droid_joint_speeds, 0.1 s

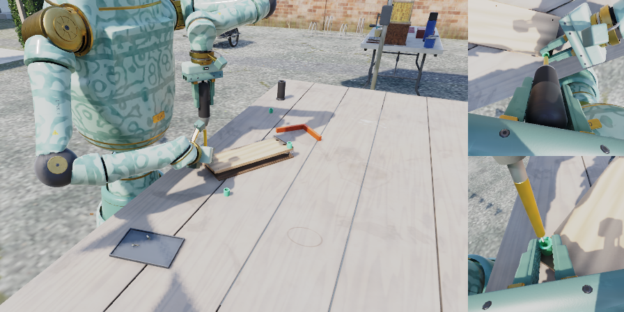R joints 25 32 -59 106 100 -56 129, 303 27 55, -15 87 -47, 98 17 1, 17. L joints 105 18 -99 128 121 -96 103, 301 34 229, -1 0 -100, -57 -82 0, 36. Torso joints 328. Base. Camera 811 -804 577, -38 79 -48, 90 44 0

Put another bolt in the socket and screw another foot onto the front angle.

[-0.01, 0.00, 0.00, 0.01, -0.02, 0.01, 0.00, 0.92, -0.06, 0.00, -0.04, 0.00, -0.09, 0.02, 0.00, 0.77, 0.000, 0.000, 0.000, 0.00]
